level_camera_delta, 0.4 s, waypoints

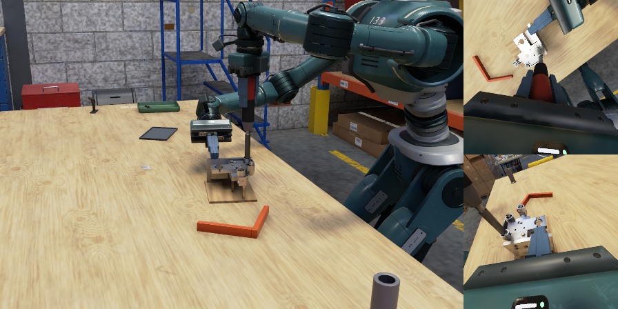R -40 422 1309, 12 37 -92, -99 0 -13, 0. L 45 278 1292, 0 100 1, 62 -1 78, 31. Base. Camera 1267, 0 31 95, 100 -1 0

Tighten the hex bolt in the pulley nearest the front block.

R500505501501500500500 L500508500500500499469
